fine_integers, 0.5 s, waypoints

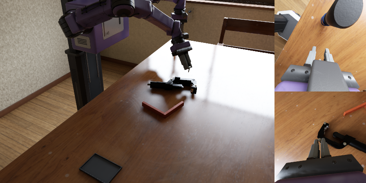R 569 2 91, 56 -31 -77, -51 -86 -2, 11. L 382 331 139, 0 1 -100, 87 50 1, 30. Camera 880 -1028 600, -43 73 -53, 87 50 -1
56919,224,9124,27070,-7453,9892,1081,38194,33073,13882,-15684,-27192,-168,3049

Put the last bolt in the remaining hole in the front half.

56958,746,7787,27111,-7387,9920,824,38186,33040,13894,-15681,-27200,-169,3049
